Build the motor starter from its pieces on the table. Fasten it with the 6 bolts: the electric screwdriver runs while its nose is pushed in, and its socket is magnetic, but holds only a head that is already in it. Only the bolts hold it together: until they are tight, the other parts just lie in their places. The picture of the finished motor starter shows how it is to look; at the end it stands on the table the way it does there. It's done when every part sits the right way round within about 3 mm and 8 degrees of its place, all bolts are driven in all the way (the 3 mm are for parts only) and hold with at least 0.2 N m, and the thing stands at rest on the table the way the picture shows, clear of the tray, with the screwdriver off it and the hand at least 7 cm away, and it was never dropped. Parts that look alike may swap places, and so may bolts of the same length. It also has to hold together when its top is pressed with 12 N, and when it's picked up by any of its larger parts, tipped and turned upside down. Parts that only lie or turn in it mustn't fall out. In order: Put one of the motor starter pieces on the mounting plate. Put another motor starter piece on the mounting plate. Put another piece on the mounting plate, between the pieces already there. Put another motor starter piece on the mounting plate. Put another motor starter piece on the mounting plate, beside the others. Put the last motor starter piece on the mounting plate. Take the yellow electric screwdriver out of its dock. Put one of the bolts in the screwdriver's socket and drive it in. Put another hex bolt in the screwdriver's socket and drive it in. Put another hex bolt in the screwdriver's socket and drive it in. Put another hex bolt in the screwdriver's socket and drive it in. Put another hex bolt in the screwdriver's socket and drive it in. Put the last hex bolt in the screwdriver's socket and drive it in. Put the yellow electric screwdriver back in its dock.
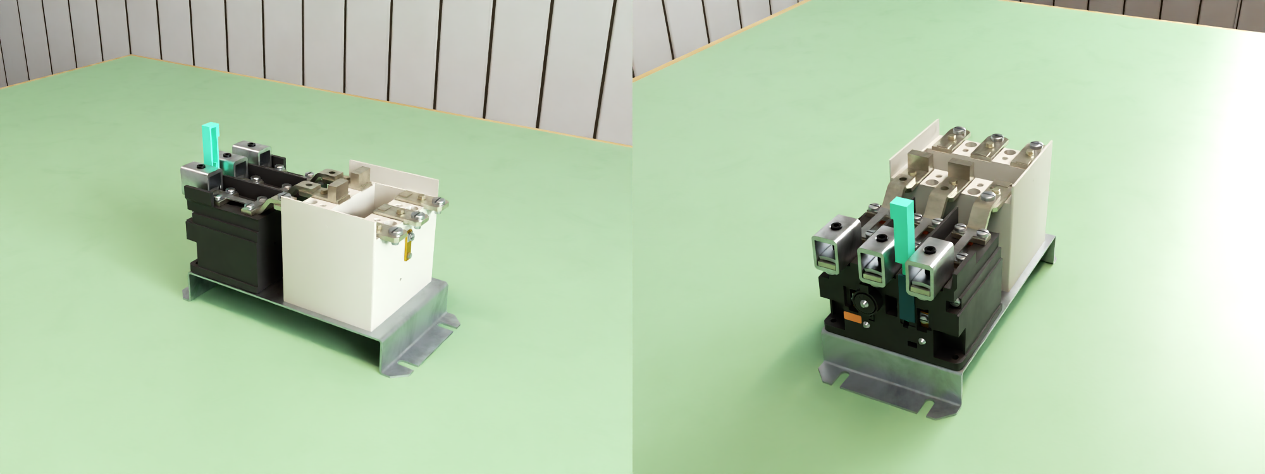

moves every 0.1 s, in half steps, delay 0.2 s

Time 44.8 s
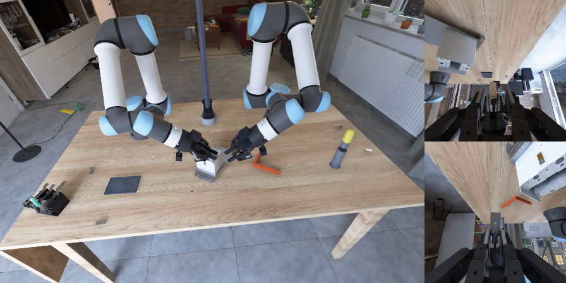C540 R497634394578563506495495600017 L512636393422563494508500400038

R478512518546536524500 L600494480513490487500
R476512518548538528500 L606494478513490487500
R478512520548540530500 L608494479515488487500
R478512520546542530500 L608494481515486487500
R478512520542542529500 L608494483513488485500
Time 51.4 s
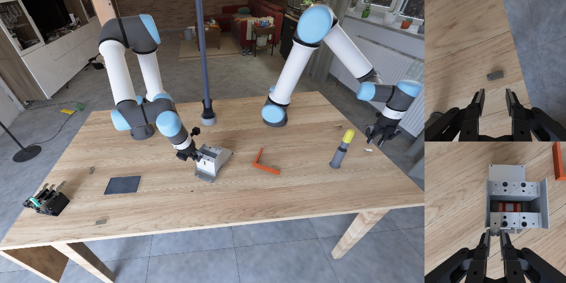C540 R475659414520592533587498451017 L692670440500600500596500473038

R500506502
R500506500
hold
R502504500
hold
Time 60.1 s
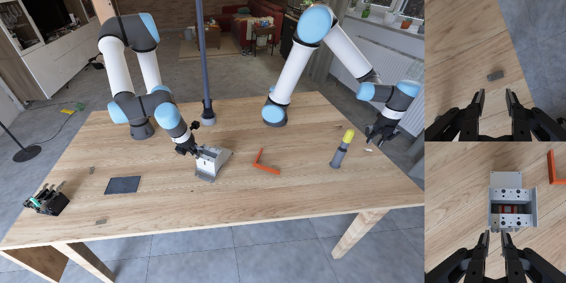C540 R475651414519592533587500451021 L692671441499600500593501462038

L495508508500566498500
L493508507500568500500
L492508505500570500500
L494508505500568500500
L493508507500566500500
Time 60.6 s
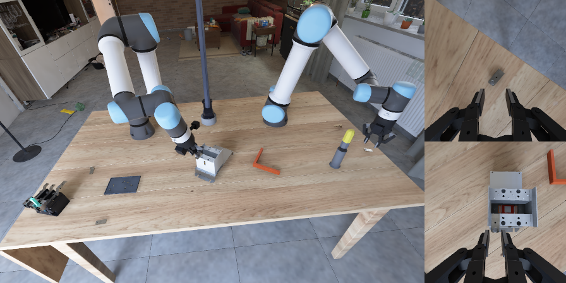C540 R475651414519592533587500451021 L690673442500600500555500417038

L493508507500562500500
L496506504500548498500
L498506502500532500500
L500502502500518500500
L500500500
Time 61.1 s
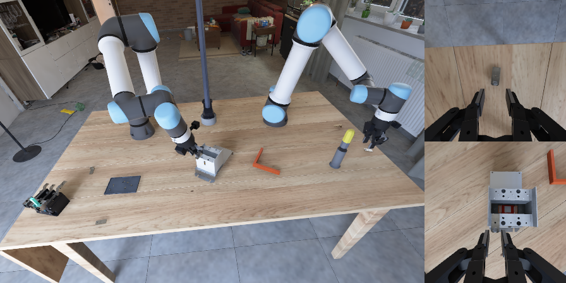C540 R475651414519592533587499451021 L688675444500600500501500400038

hold
L500500500
hold
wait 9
L500502500500500500489
L500506500
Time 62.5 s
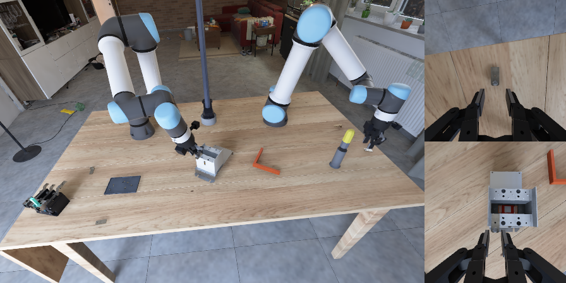C540 R475651414519592533587500451021 L688675444500600500493500400038

L500514500
L500524500
L500532500
L500530500
L498524500
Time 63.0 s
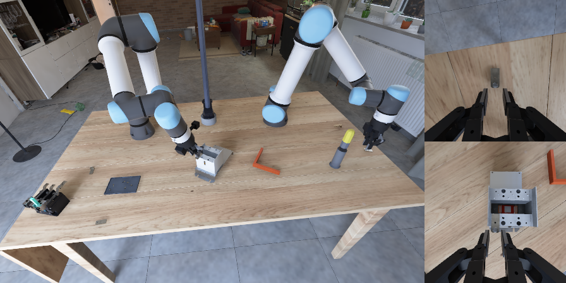C540 R475651414519592533587499451021 L688678444500600500493500400027

L498516500
L500508500
L500506500
hold
L500502500
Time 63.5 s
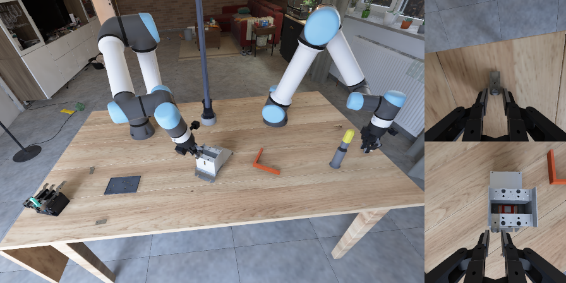C540 R475651414519592533587499451021 L688684444500600500493500400027

hold
hold
hold
L500502500500500500473
hold
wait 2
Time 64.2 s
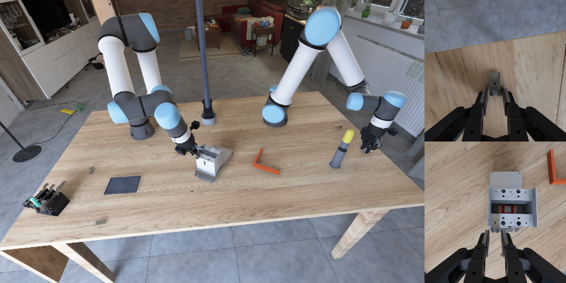C540 R475651414519592533587499451021 L688684444500600500493500400026

L500500500
L500496500
L500490500
L502482500
L502474500
L500470500
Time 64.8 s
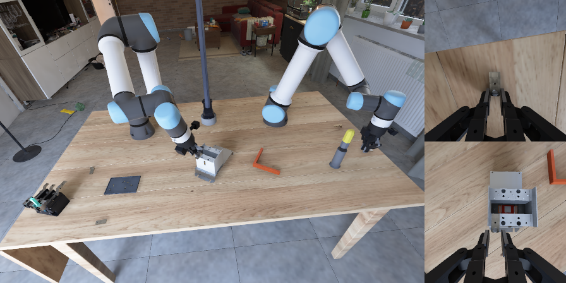C540 R475651414519592533587500451021 L688683444500600500493500400016

L500472500
L500478500
L500486500
hold
hold
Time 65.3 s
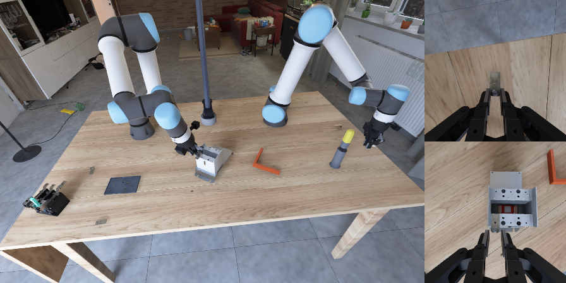C540 R475651414519592533587500451021 L688676444500600500493500400016

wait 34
R500500500500500500516
R492502495500502500500 L496490500502498500500
R479504488500506502500 L490478499502496500500
R460508477498510506500 L482456497500494498500
R439514465495514508500 L474436494500492500500
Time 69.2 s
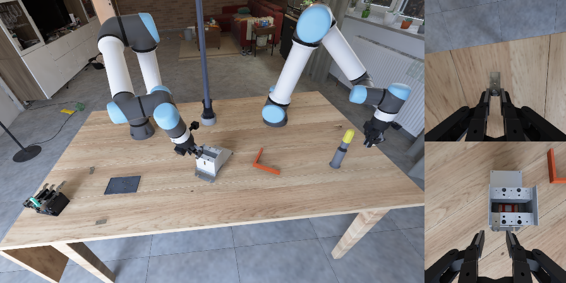C540 R474651413519592533587500450036 L688674444500600501494501400016

R423518456495518510500 L467418491502490500500
R416520451495520512500 L462410493504488500500
R410520449495522514500 L458402493502486500500
R408520446493522511500 L457402490502486500500
R408520446493522511500 L457402490502486500500
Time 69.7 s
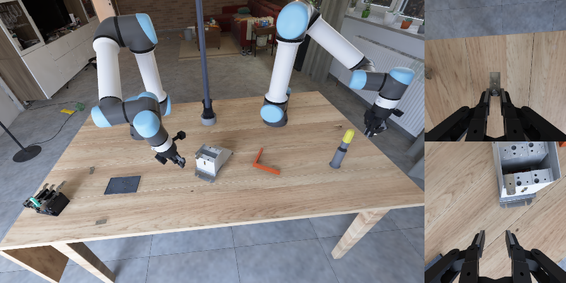C540 R455656402516595527578505437037 L680655442502600502503502400016

R408520446493522511500 L457402490504486500500
R410520449493522511500 L454410492504486502500
R408520448491522511500 L449416490502486502500
R408520448491522511500 L437434487502486500500
R410518449491522511500 L425456484502486500500
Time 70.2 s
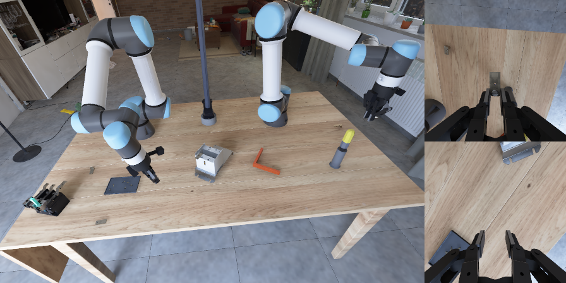C540 R430661388512598519562507422037 L667629440502600503516503401016

R408520448493524509500 L413476483502488500500
R408520448491524509500 L403490480502488500500
R408520448491522509500 L399500480502486500500
R408520446491522509500 L395502480502486500500
R410520447491522507500 L395500478502486500500
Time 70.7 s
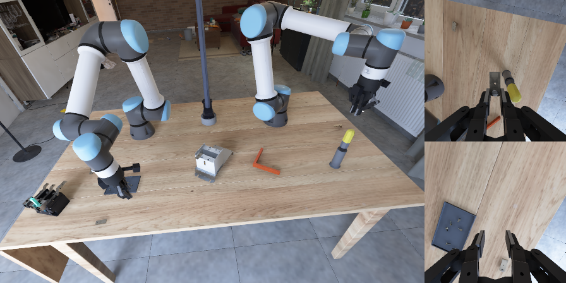C540 R405666375507599510543506410037 L645621436503600505528504404016

R410518447489522507500 L397498478500486500500
R414518449491522507500 L397500480500486500500
R423516454492520505500 L397500480500488500500
R443512463492516505500 L397502478502488500500
R462510475494510504500 L397500478502486500500
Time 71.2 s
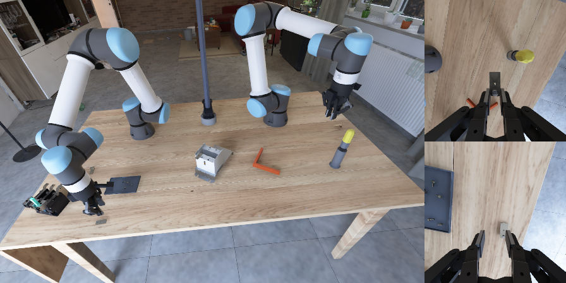C540 R381671361502600502523502403037 L617621430505600507541505409016

R479504486 L397500478502486500500
R492502495498502502500 L397500478500486500500
L395502478500486500500
R500500500 L395502480500488500500
L395502480500488500500
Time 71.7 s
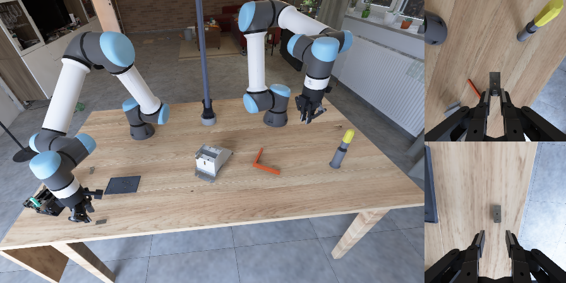C540 R373673356501600499517498401037 L589620425506599509552505415016

L397502480502486500500
L395502478502486500500
L395504478500486500500
L397510478500486500500
L399518480500486500500
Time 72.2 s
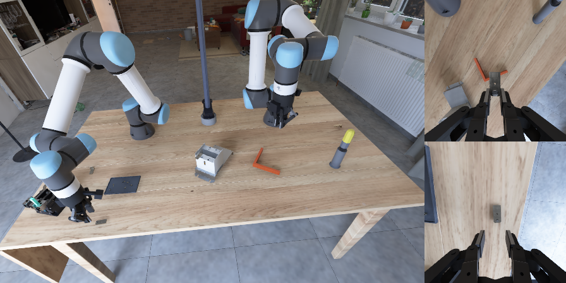C540 R373673356500600498517498401037 L561621420507599511562504422016

L401528480500486500500
L403536480500488500500
L405542480502488500500
L403546478502486500500
L405546478500486498500
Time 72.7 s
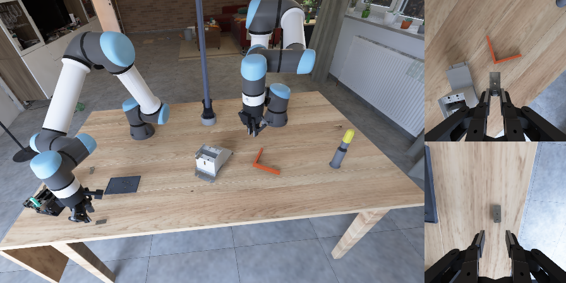C540 R373673356500600498517498401037 L535627415508599513572503430016

L405546478500486498500
L405546478500486500500
L407548479500488500500
L409546479500488500500
L417546481500488498500
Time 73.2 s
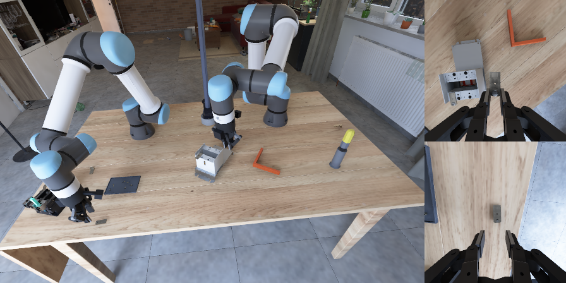C540 R373673356500600498517498401037 L509639410509598515580501440016

L433544485500490500500
L453544488500494500500
L475534492
R500500500 L490524497498498502500
L498514500
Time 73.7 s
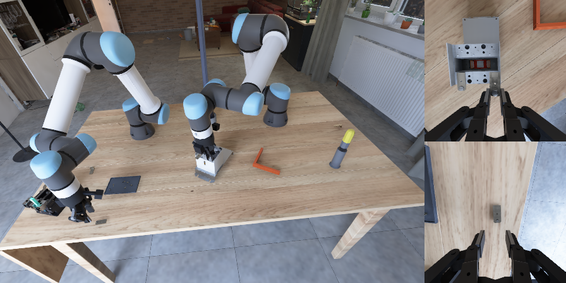C540 R373673356500600498517498401037 L491651406510598516585500447016

hold
hold
hold
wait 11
L500504500
L500510500
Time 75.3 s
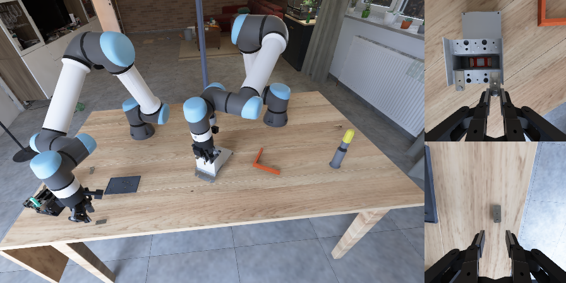C540 R373673356500600498517498401037 L491653406509598515585500448016

L500516502
L500518502500498500500
L500518500
L502514500
L502508500
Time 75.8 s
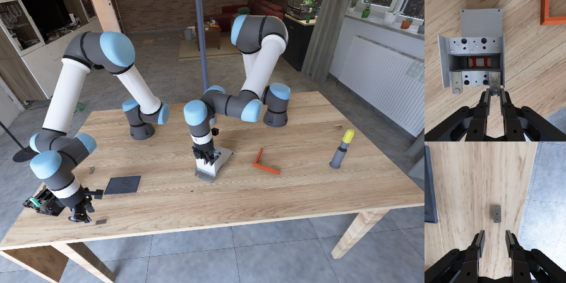C540 R373673356500600498517498401037 L491657406509598515586500448016

L500504498
L500504500
L500504500
L498502500
hold
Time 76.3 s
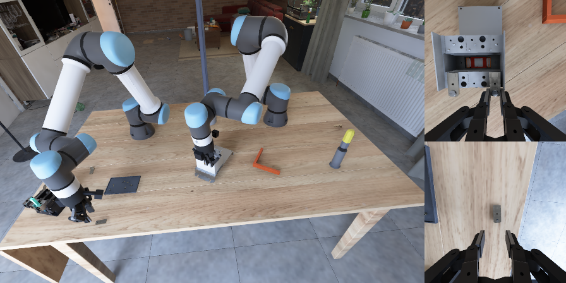C540 R373673356500600498517498401037 L491659406509598515586500449016

L498500502
hold
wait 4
L502502500
hold
L502502498
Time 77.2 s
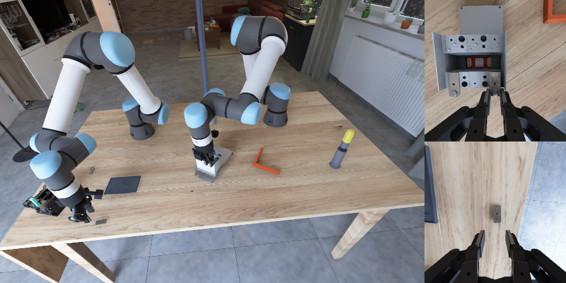C540 R373673356500600498517498401037 L491659406509598515586500448016

hold
L500502500
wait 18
L498500502
L498498502
L500498500
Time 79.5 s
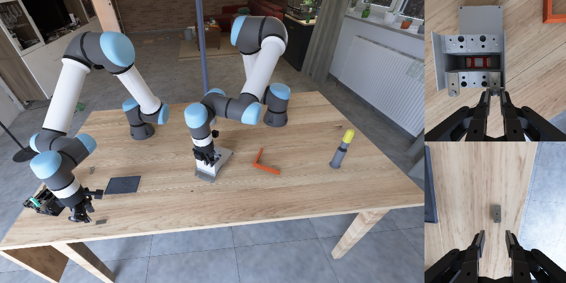C540 R373673356500600498517498401037 L491659406509598515586500448016

hold
L502500500
L500502500
hold
hold
L498500502
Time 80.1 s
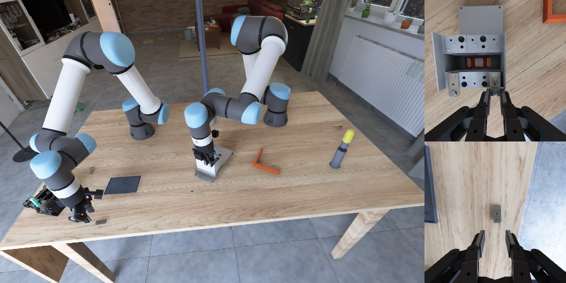C540 R373673356500600498517498401037 L491659406509598515586500449016

hold
L498502502
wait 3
L500502500
hold
L502502500
hold
hold
L500502500
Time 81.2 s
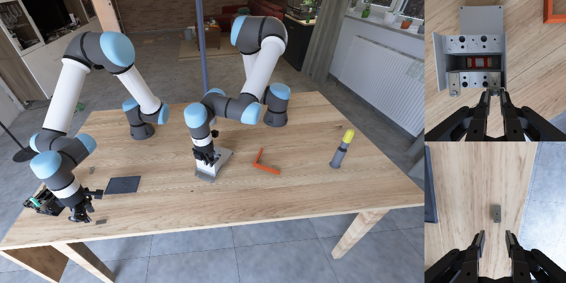C540 R373673356500600498517498401037 L491659406509598515586500448016

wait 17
L500502500500500500515
L500502500500500500505
hold
hold
hold
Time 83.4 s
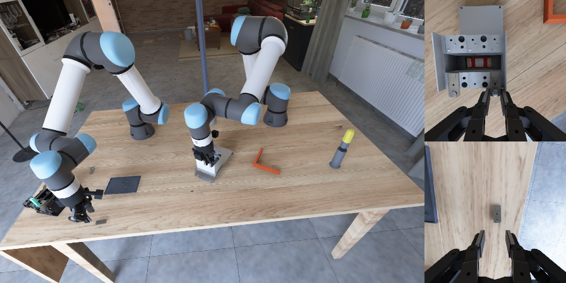C540 R373673356500600498517498401037 L491659406509598516586500448022

L500496500
L500488500
L500476500
L500466500
L500466500
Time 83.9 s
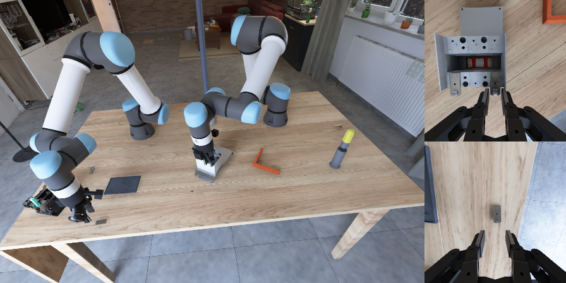C540 R373673356500600498517498401037 L491658406509598515586500449021

L500472500
L500484500
hold
hold
hold
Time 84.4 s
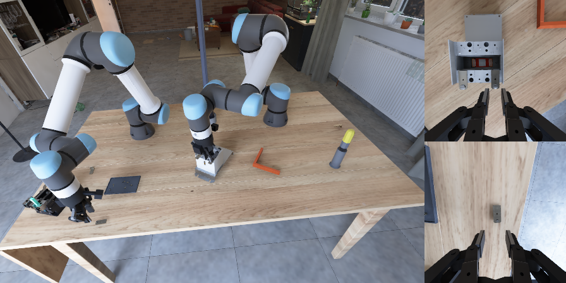C540 R373673356500600498517498401037 L491651406509598515586500448021

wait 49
R500500500500500498500
R502502500503500490500
R502504500506498480500
R504508498509498465500
R504512498510498449500
R504516498513496437500
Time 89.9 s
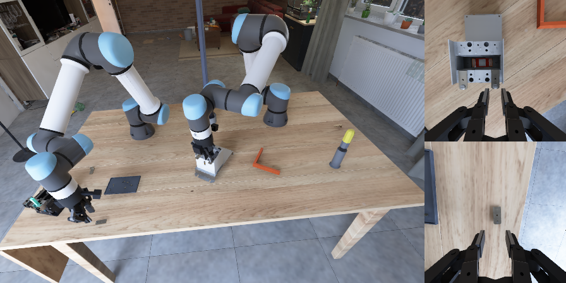C540 R373673356507600500517499401037 L491651406509598515586500448021

R504512496513496433500
R502512496513498433500
R502510496511498439500
R502508498508498454500
R502504498506500470500
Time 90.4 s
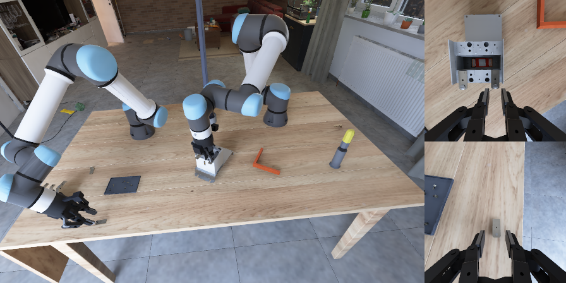C540 R375677356557582512520500402037 L491651406509598515586500449021

R500502498503500484500
hold
R500498500500500498500
R500500500
hold
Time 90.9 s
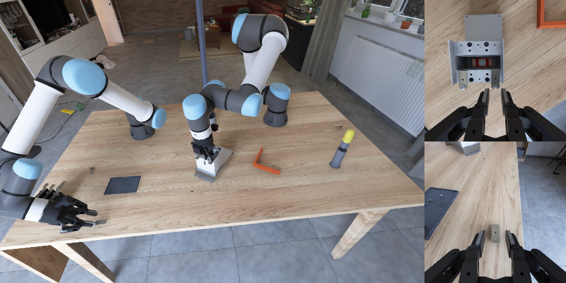C540 R375678355574565515521499402037 L491651406509598515586500448021

hold
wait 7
R500500500500500500490
R504504500
R510508503
R518512503
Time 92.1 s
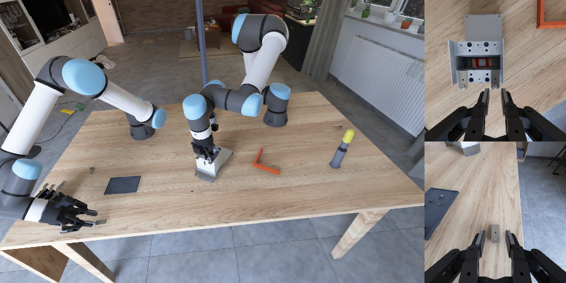C540 R375678355575565515521499402029 L491651406509598515586500449021

R524516504
R524518504
R520516504
R514510503
R508506503
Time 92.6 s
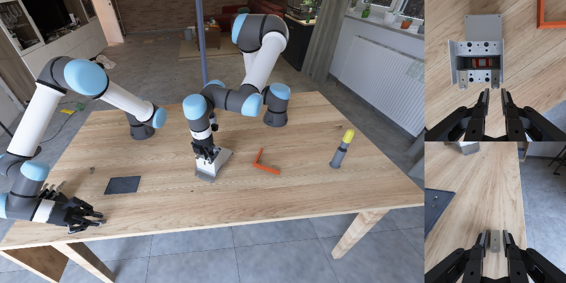C540 R380682356575565516521499402027 L491651406509598515586500448021

R504504500
R504504500
hold
R504504500500500500473
hold
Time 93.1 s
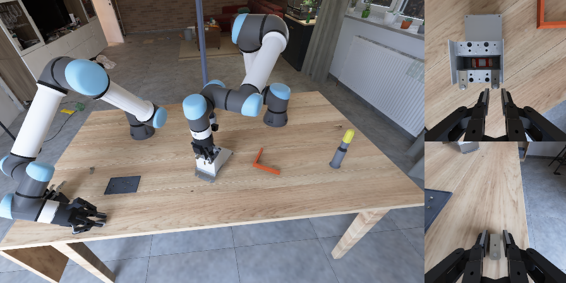C540 R382683356574565515521499402027 L491651406509598515586500449021

hold
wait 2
R504502500
R504498500
R502490500
R500480500
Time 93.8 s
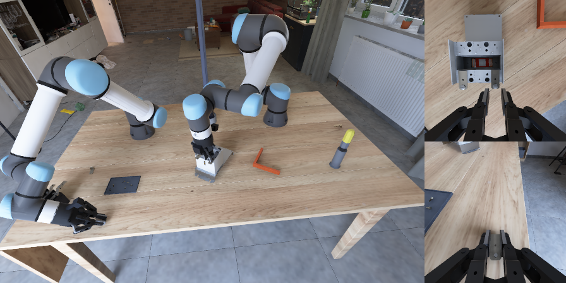C540 R382683357574565516521499402016 L491651406509598515586500448021

R500472500
R500468500
R500472498
R498480500
R500488500
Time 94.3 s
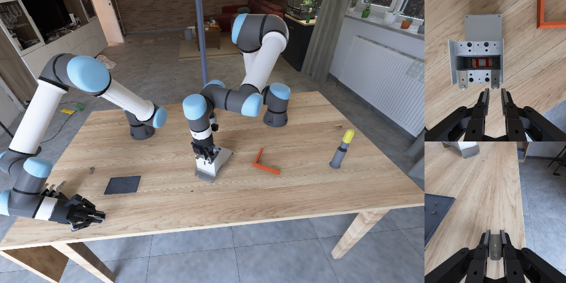C540 R382678357574565515521499402016 L491651406509598515586500448021

R500494500
hold
hold
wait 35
R502500500 L500500500500500502514
R510496503494494498500 L504494498500506506500
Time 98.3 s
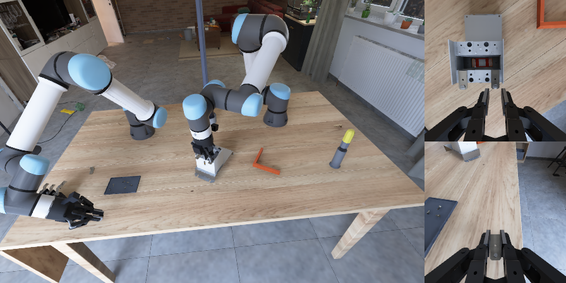C540 R382675357574565515521499402016 L491651406509598515586500449021

R523492508486488497500 L508488495497512514500
R543488513474480494500 L517478489494520526500
R561484519465472491500 L525470486491528535500
R574480526455466490500 L529460484487534543500
R582476527451462490500 L532458482484538549500
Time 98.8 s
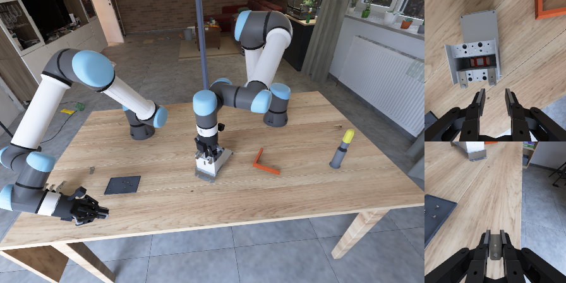C540 R389673359575564515532485407016 L493648404497599512579510439035

R582476527451460490500 L532456482480538549500
R586476529449458488500 L534456481476538548500
R584476529449460488500 L532456480472538548500
R584476527449462490500 L534456481470536548500
R584476527449460490500 L532456480466532545500
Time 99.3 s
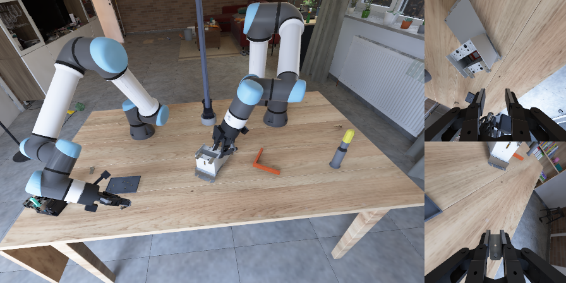C540 R412667366576564513558443442016 L502636400457590503543524413035

R586476529449460490500 L530460480464528543500
R584476529449460490500 L517472483469524536500
R582476527449462490500 L503486486476518528500
R584476527449460490500 L489504489484510519500
R582476525449462490500 L476518494493504509500
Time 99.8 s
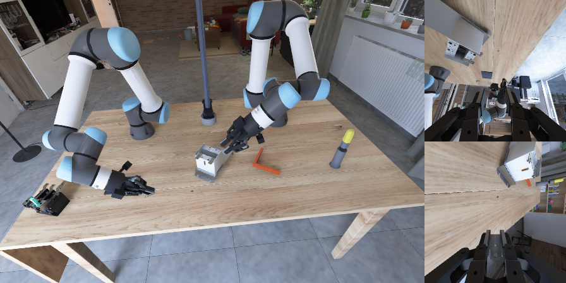C540 R435660373576564511564423500016 L508626395426567495512505401035

R584476527448460492500 L476518498498502504500
R584474527448462492500 L482514499
R584474527448460492500 L490506499
R584476529446460492500
R582476527448462492500
